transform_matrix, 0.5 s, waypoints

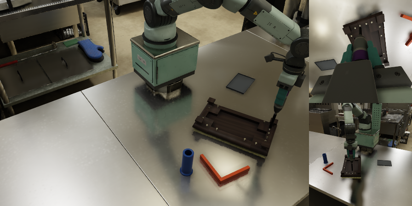R 563 116 219, -1 -1 -100, 33 -94 0, 33. Camera 972 -709 882, -63 42 -65, 56 83 0
matrix: 0.944 0.330 -0.008 0.563 0.330 -0.944 -0.005 0.116 -0.009 0.002 -1.000 0.219; gripper: 0.033

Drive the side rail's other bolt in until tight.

gripper: 0.000
